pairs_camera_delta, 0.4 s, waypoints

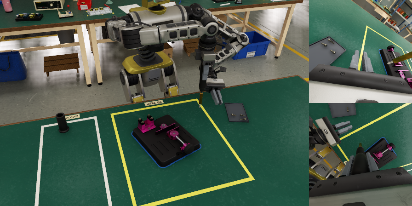R 208 -121 1125, 0 80 60, 7 59 -80, 34. L 306 -5 1266, 20 88 -44, -90 -1 -43, 12. Base. Camera 841, 0 -80 -60

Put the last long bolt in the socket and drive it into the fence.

R: position x=-93 y=+33 z=-17 rotation rx=+0.2 ry=-0.1 rz=+0.2 grip=-10 | L: position x=+39 y=+15 z=-4 rotation rx=+16.7 ry=-22.0 rz=+8.5 | base forward=+0 left=+0 turn_left=+0.0
